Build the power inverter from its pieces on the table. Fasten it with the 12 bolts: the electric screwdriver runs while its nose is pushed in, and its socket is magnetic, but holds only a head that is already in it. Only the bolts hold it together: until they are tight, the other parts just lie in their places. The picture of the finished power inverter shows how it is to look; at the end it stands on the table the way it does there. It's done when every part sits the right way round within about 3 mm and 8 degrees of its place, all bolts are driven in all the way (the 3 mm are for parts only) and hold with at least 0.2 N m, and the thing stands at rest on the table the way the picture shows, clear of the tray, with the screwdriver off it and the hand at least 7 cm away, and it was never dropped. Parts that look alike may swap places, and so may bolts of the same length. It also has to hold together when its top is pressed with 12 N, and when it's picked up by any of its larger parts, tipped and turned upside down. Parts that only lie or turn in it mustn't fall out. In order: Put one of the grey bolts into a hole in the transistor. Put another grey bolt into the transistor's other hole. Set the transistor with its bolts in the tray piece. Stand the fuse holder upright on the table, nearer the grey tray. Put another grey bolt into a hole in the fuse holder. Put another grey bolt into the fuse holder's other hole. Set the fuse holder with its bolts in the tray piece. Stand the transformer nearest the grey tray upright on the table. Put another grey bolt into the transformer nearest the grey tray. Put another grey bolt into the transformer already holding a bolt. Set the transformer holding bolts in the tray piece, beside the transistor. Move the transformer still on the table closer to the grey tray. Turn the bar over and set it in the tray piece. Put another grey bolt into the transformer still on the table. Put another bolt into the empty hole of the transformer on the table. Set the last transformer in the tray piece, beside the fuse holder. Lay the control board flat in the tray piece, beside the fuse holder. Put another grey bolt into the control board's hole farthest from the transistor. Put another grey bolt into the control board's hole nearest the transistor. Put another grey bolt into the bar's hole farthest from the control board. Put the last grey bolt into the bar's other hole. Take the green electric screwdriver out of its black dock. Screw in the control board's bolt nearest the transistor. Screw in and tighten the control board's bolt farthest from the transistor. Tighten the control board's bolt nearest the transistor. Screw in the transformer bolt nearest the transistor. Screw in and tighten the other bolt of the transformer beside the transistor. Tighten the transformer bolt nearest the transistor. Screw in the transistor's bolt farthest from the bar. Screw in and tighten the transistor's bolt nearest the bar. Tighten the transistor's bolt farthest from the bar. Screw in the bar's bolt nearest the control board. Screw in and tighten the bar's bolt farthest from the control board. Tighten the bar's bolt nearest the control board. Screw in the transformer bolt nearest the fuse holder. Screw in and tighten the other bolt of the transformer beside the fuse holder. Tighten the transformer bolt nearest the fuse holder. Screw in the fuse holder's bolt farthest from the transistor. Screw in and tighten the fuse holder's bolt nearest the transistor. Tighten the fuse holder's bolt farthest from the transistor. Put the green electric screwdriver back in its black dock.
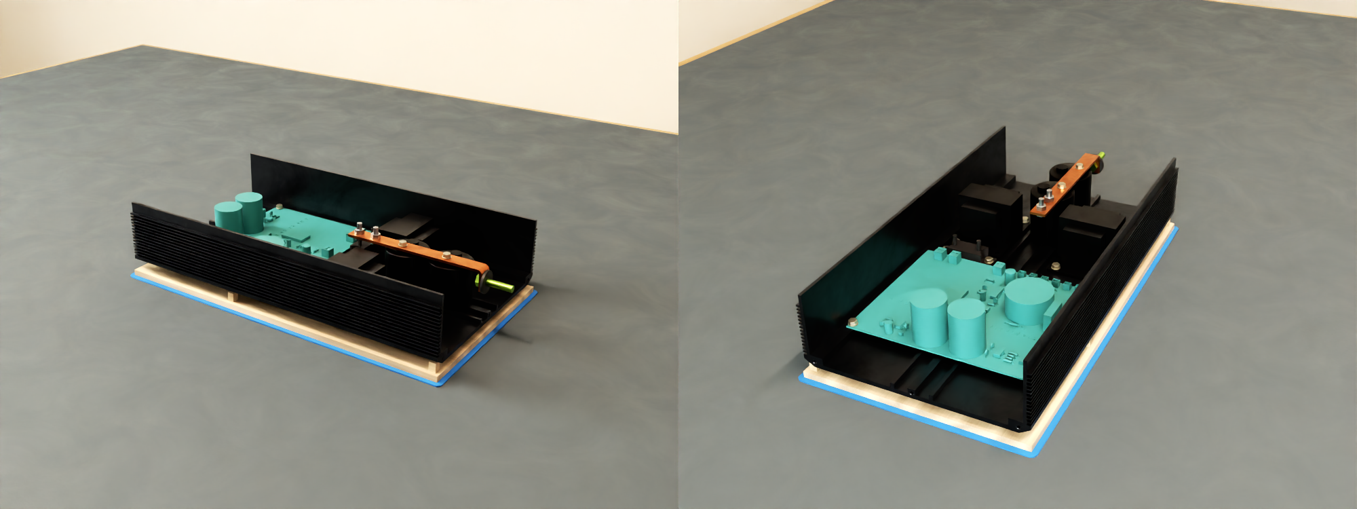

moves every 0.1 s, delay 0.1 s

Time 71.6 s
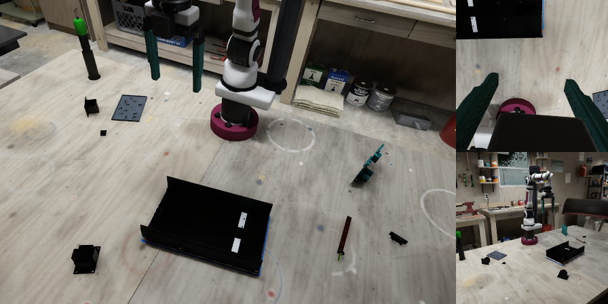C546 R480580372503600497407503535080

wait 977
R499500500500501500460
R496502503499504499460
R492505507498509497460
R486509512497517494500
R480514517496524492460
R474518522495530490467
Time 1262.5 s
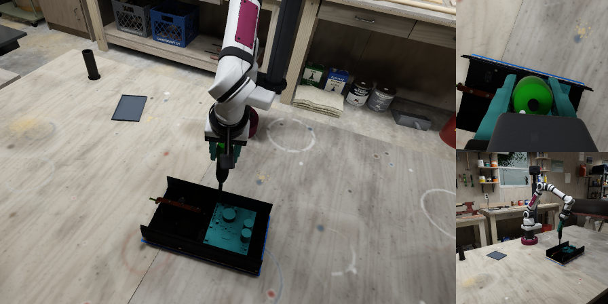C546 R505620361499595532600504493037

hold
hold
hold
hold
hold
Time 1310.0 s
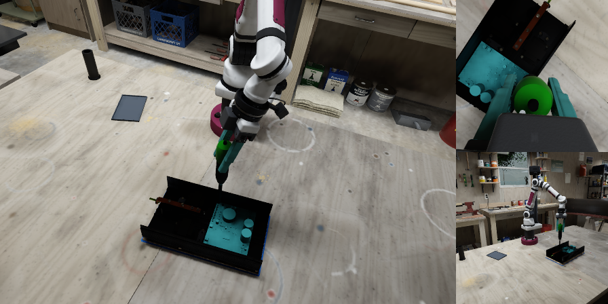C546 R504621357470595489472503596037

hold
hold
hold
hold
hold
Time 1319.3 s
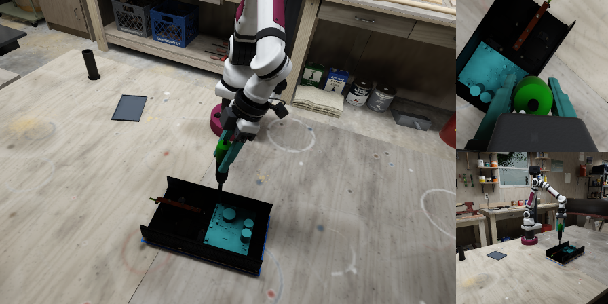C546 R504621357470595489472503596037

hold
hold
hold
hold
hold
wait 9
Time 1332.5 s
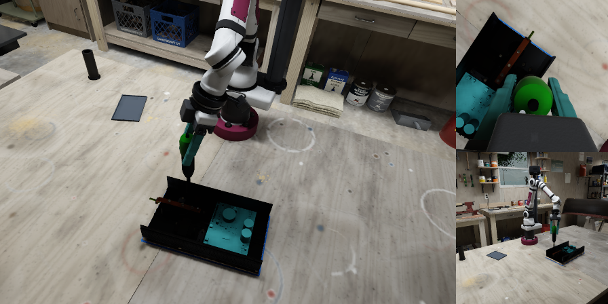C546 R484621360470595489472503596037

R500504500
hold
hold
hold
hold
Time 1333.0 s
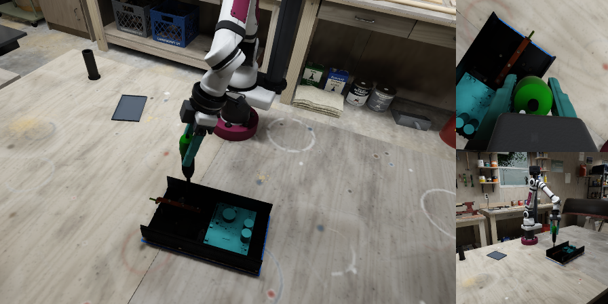C546 R484621360470595488472503596037

R500502500
hold
hold
hold
hold
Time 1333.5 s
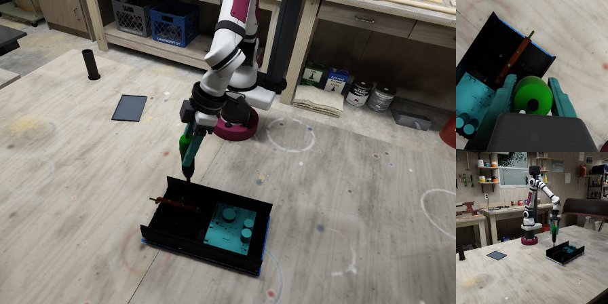C546 R484621360470595489472503596037

hold
hold
hold
hold
hold
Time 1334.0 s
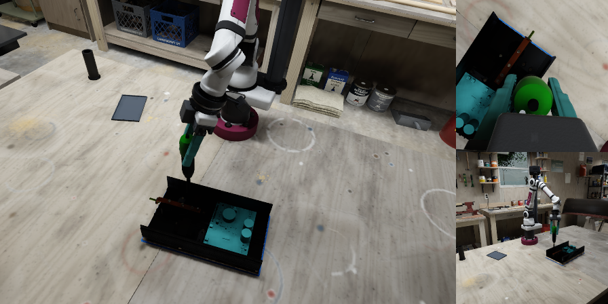C546 R484621360470595488472503596037

hold
hold
hold
hold
hold
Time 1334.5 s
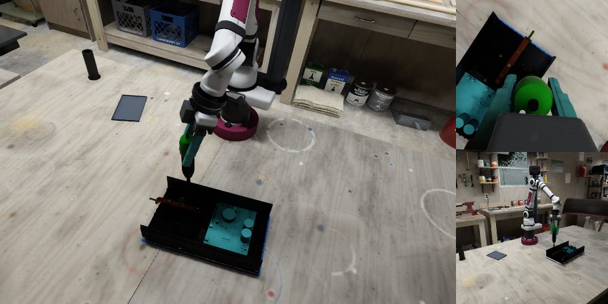C546 R484621360470595488472503596037

hold
hold
hold
hold
hold
hold
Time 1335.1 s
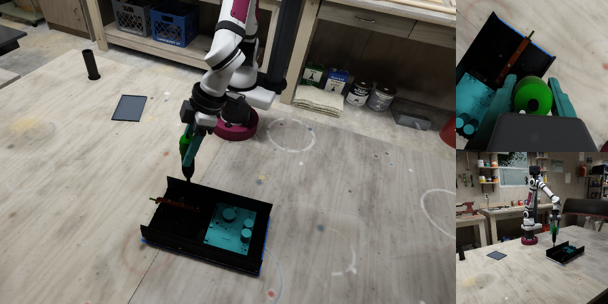C546 R484622360470595488472503596037

hold
hold
hold
hold
hold
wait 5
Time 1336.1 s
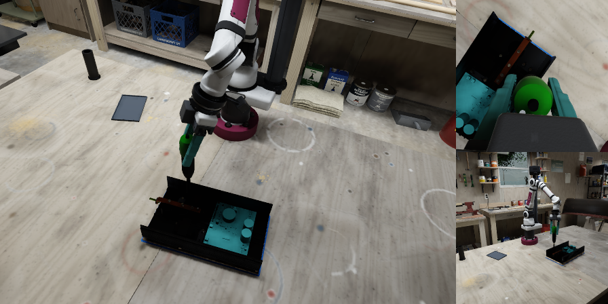C546 R484622360470595488472503596037

hold
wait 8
R500501500
R500499500
R500499500
R500499500
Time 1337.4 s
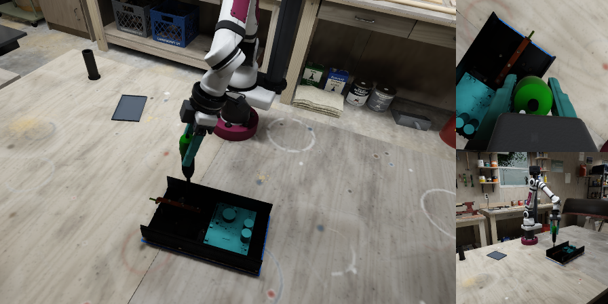C546 R484621360470595488472503596037

hold
hold
hold
hold
hold
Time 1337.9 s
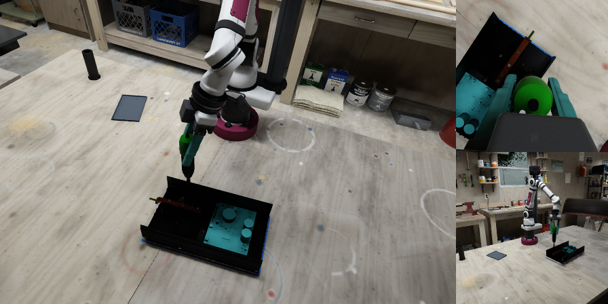C546 R484621360470595488472503596037

hold
hold
hold
hold
hold
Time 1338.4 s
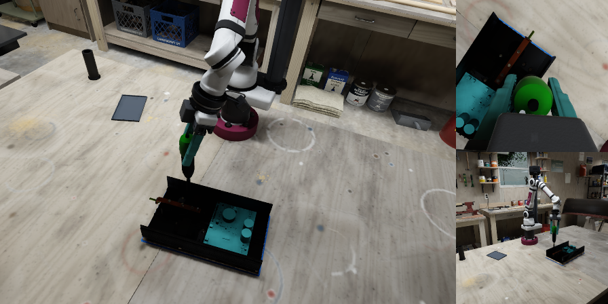C546 R484621360470595488472503596037

hold
hold
hold
hold
hold
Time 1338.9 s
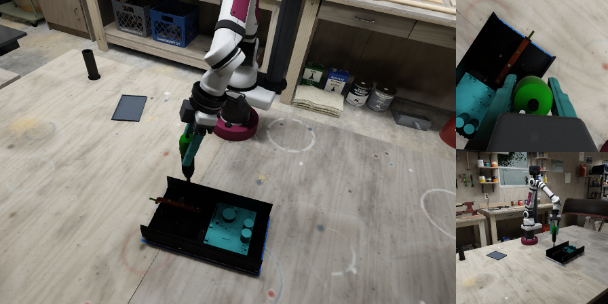C546 R484621360470595488472503596037

hold
hold
hold
hold
hold
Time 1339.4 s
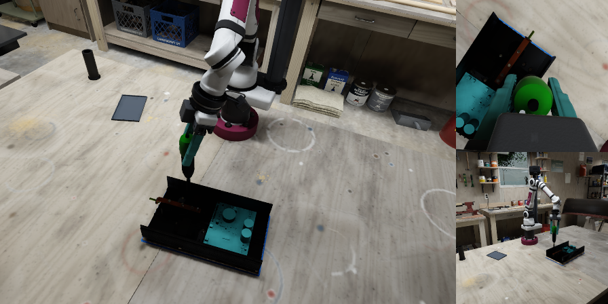C546 R484621360470595488472503596037

hold
hold
hold
hold
hold
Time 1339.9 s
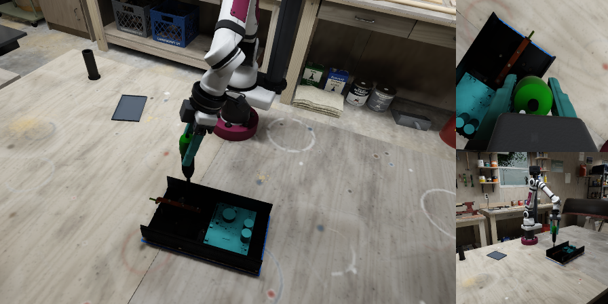C546 R484621360470595488472503596037

hold
hold
hold
hold
hold
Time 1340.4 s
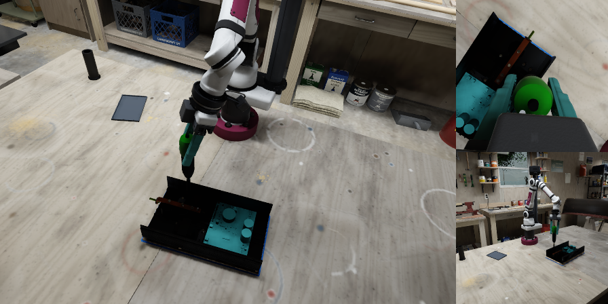C546 R484621360470595488472503596037

hold
hold
hold
hold
hold
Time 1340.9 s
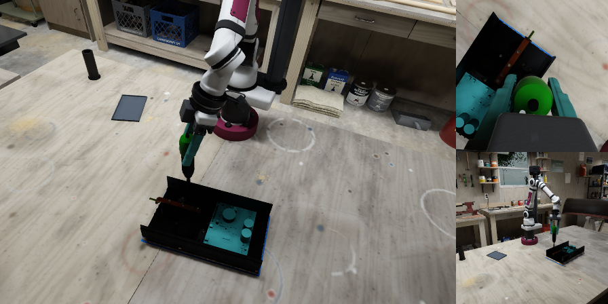C546 R484621360470595488472503596037

R500497500
R500495500
R500491500
R501486500
R501478500
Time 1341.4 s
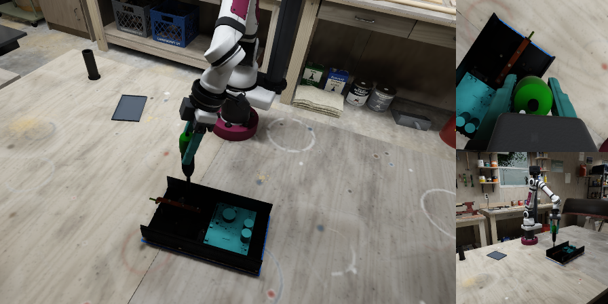C546 R484619360470595488472503596037

R502471499
R510470495
R520473490
R531483486
R540493483
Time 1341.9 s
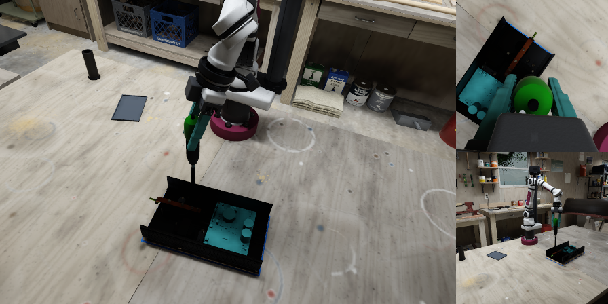C546 R490605358470595488472503596037

R543502482
R541506483
R531507487
R519505492
R509502495
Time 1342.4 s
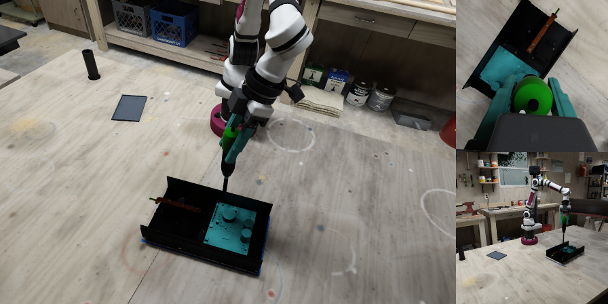C546 R509606349470595488472503596037

R503501498
R501500500
hold
hold
hold
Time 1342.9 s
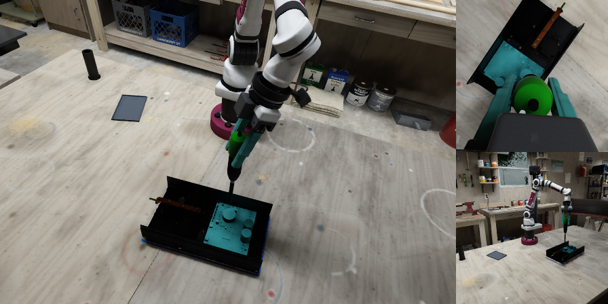C546 R510607349470595488472503596037

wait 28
R496500500
R490502500
R482506499
R476510499
R474513500
R476516500
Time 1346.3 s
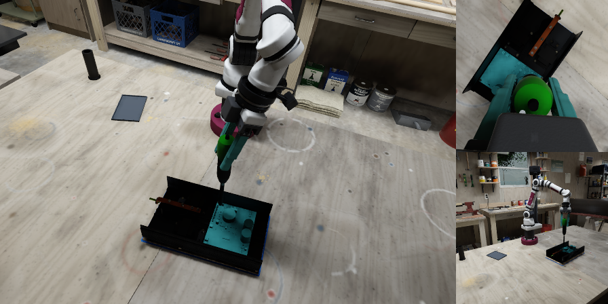C546 R501611348471595488472503596037

R483516500
R490513500
R495509501
R497506500
R499503500
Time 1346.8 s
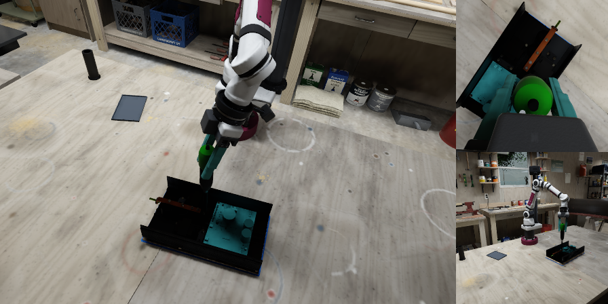C546 R495618349470595488472503596037

R500501501
R500500501
hold
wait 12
R500500500
R500502500
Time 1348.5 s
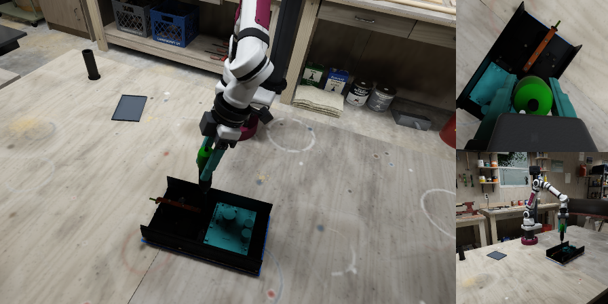C546 R494619349470595488472503596037

R500502500
R500501500
R500501500
R500501500
R500501500
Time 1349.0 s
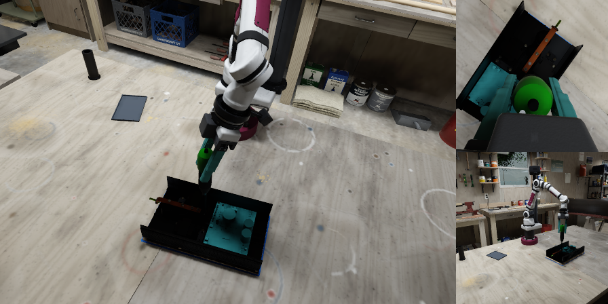C546 R494620349470595488472503596037

R500502500
R500502500
R501503500
hold
hold
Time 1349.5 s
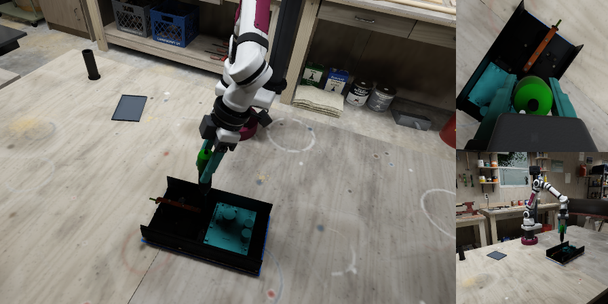C546 R495621349470595488472503596037

hold
hold
R501502500
R501503500
R500504500
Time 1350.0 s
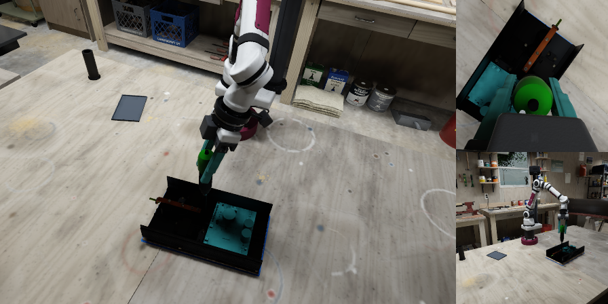C546 R495621349470595488472503596037

hold
R500503500
hold
hold
hold
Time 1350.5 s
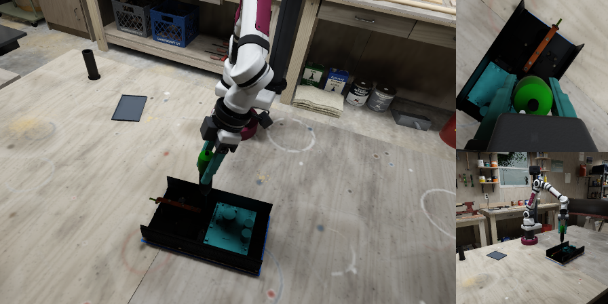C546 R495621349470595488472503596037

hold
hold
hold
hold
hold
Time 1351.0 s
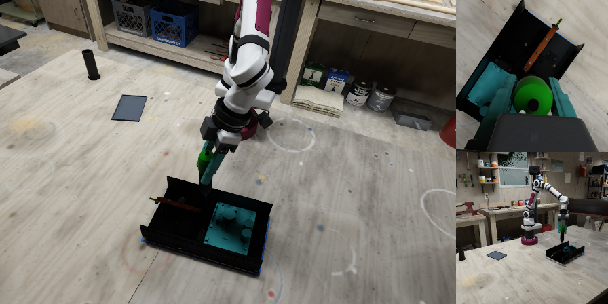C546 R495621349470595488472503596037

hold
hold
hold
hold
hold
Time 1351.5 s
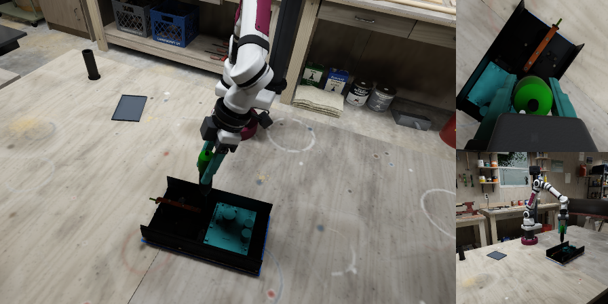C546 R495621349470595488472503596037

hold
hold
hold
hold
hold
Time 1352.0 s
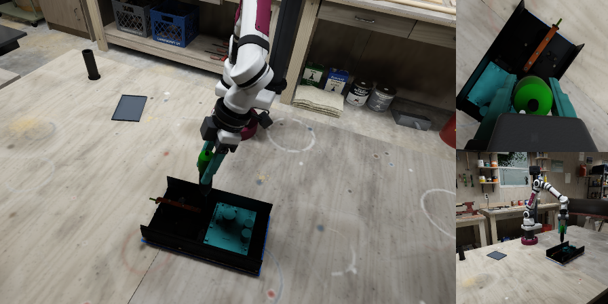C546 R495621349470595488472503596037

hold
R500503501
hold
R500503500
hold
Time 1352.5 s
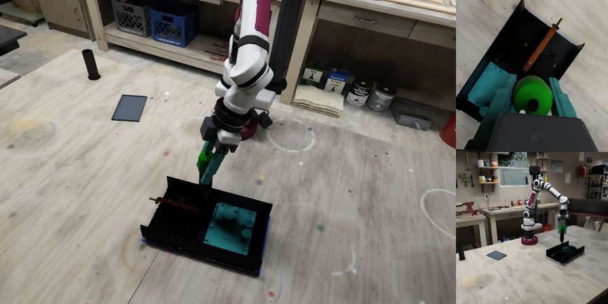C546 R495622349470595488472503596037

R500503500
hold
hold
hold
hold
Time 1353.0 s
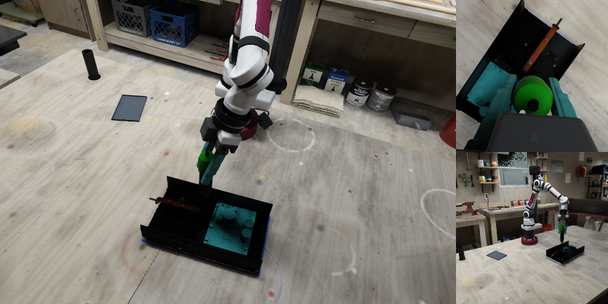C546 R495622349470595488472503596037

R500503500
hold
hold
hold
hold
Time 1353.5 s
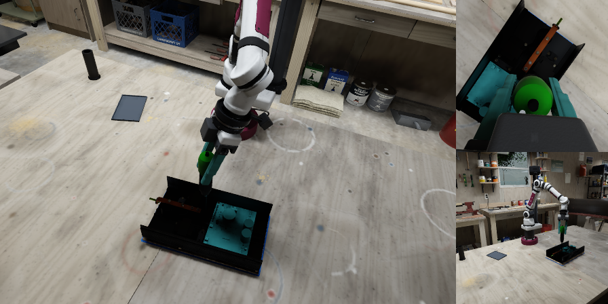C546 R495622349470595488472503596037

hold
R500503501
hold
hold
R500503500
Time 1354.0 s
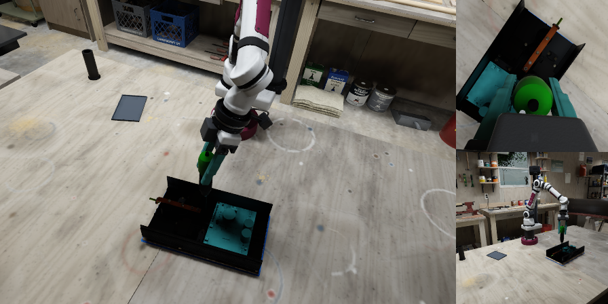C546 R495622349470595488472503596037

hold
hold
hold
hold
hold
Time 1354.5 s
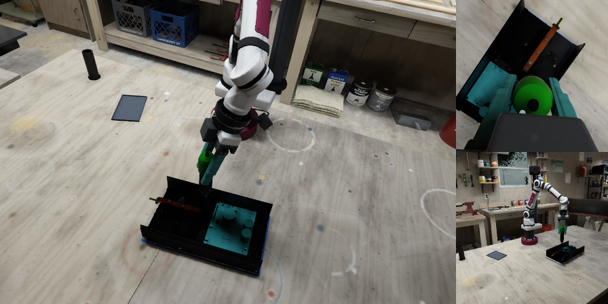C546 R495622349470595488472503596037

hold
hold
hold
hold
hold
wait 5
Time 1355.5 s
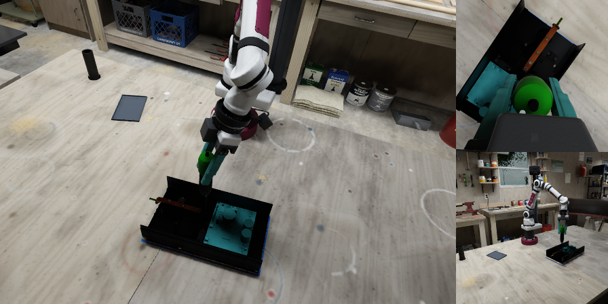C546 R495622349470595488472503596037

hold
hold
hold
hold
hold
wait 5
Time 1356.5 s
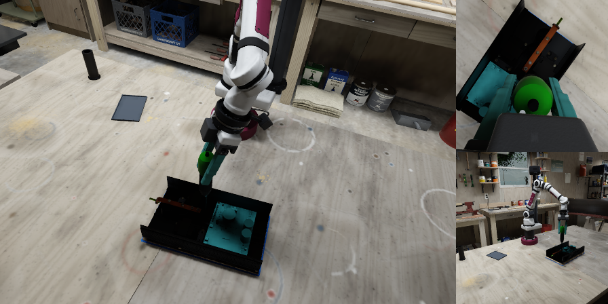C546 R495622349470595488472503596037

hold
hold
hold
hold
hold
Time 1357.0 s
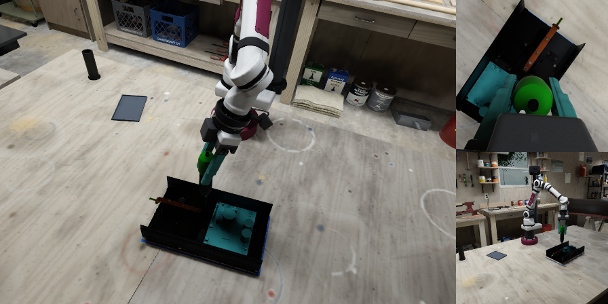C546 R495622349470595488472503596037

hold
hold
hold
hold
hold
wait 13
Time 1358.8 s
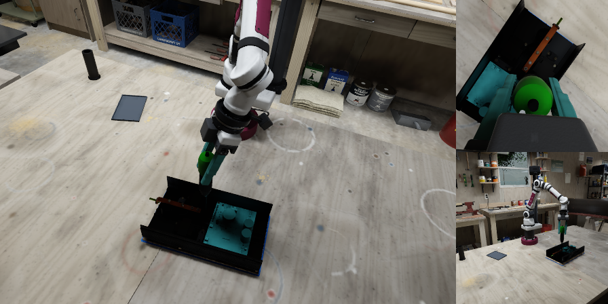C546 R495622349470595488472503596037

hold
hold
hold
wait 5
R500501500
R499499500
